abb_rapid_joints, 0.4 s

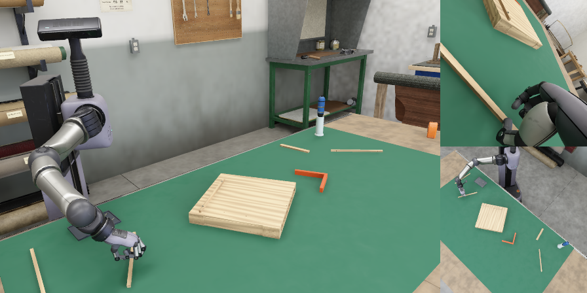R joints 105 111 67 58 -56 -60 -66, 251 -661 19, 1 0 -100, 100 3 1, 10, tips 15 23 90, 15 55 92, 5 37 62, -8 34 56. Torso joints 665. Base. Camera 416 -1473 654, 12 92 -37, 99 -14 -4
MoveAbsJ [104.8,110.9,67.2,57.7,-55.5,-60.4,-66.0], vmax, fine, tool0;
g_MoveTo 10.1;
Set_thumb [14.9,23.3,90.2];
Set_index [14.8,55.0,91.6];
Set_middle [5.0,36.8,62.4];
Set_ring [-8.4,34.2,55.8];
Set_torso [665.1];
Set_base [0.0,0.0,0.0];

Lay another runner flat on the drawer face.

MoveAbsJ [104.8,110.8,65.4,58.0,-55.2,-58.3,-64.9], vmax, fine, tool0;
g_MoveTo 10.0;
Set_thumb [14.9,23.2,90.2];
Set_index [14.7,55.1,91.7];
Set_middle [5.0,36.9,62.5];
Set_ring [-8.4,34.2,55.9];
Set_base [0.1,0.1,0.0];
